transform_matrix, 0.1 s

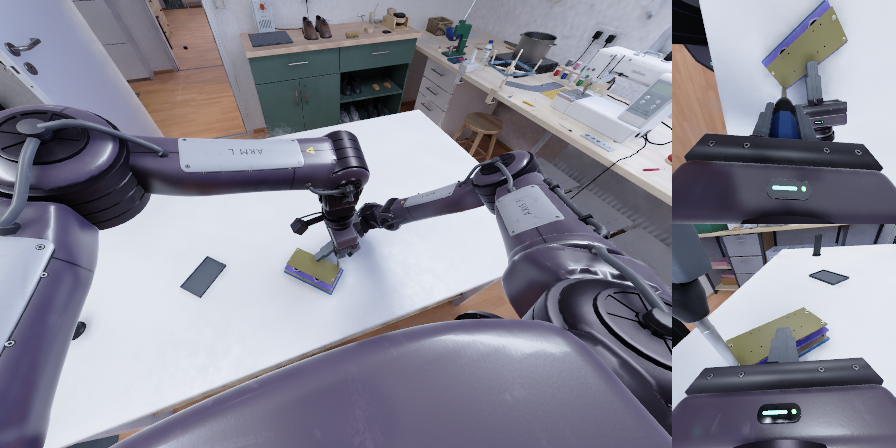R 446 -80 46, -24 92 -29, 97 26 1, 0. L 397 -128 153, -1 -1 -100, 100 0 -1, 28. Base. Camera 125 -26 653, 56 -19 -81, -33 -95 0
right matrix: -0.082 0.967 -0.243 0.446 0.283 0.256 0.924 -0.080 0.956 0.007 -0.295 0.046; gripper: 0.000
left matrix: -0.005 1.000 -0.012 0.397 1.000 0.005 -0.011 -0.128 -0.011 -0.012 -1.000 0.153; gripper: 0.028
base: 0.000 0.000 0.000

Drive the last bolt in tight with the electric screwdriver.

right matrix: -0.078 0.967 -0.241 0.446 0.297 0.253 0.921 -0.082 0.952 0.001 -0.307 0.042; gripper: 0.004
left matrix: -0.005 1.000 -0.012 0.397 1.000 0.005 -0.010 -0.127 -0.010 -0.012 -1.000 0.152; gripper: 0.000
